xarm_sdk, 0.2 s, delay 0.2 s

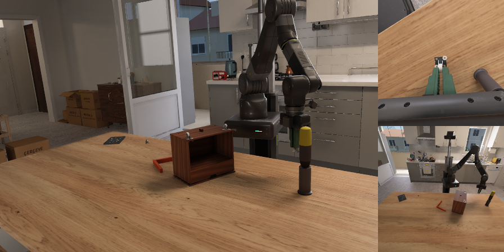R 473 278 126, 0 0 -100, 59 81 0, 6. Base. Camera 1688 466 503, -86 -45 -23, -45 89 -7
arm.set_servo_cartesian([473.2, 278.1, 125.7, -180.0, -0.2, 144.2])
arm.set_gripper_position(45)
base.move(0.0, 0.0, 0.0)

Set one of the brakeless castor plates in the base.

arm.set_servo_cartesian([468.9, 211.3, 167.8, -179.5, -0.2, 127.2])
arm.set_gripper_position(41)
